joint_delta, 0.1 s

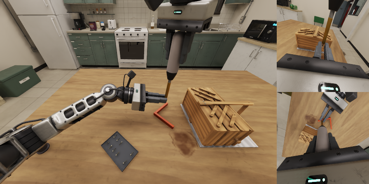R joints 130 25 -98 89 -61 102 -72, 423 -102 384, 9 -9 -99, 71 70 0, 36. L joints 48 28 -57 102 -66 38 -56, 421 -90 218, 0 -99 -11, -100 0 0, 10. Torso joints 361. Base. Camera 126 2 486, 78 2 -62, 2 -100 0

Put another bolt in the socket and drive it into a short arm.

R501501501501501501501490 L498500500500500500499498 B500500500
